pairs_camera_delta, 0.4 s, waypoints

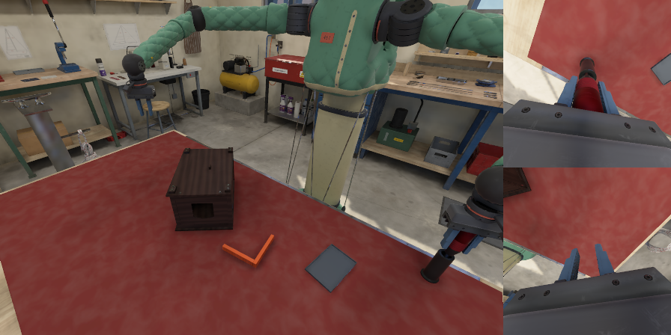R -493 -257 1067, -1 83 56, -100 4 -7, 30. L 558 215 622, -2 84 54, -94 -21 28, 37. Base. Camera 1434, 1 -83 -56

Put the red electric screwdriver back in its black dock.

R: position x=+0 y=+0 z=+0 rotation rx=+0.0 ry=+0.0 rz=-0.1 | L: position x=+0 y=+13 z=+9 rotation rx=-0.2 ry=+0.0 rz=+0.0 grip=-37 | base forward=+0 left=+0 turn_left=+0.0
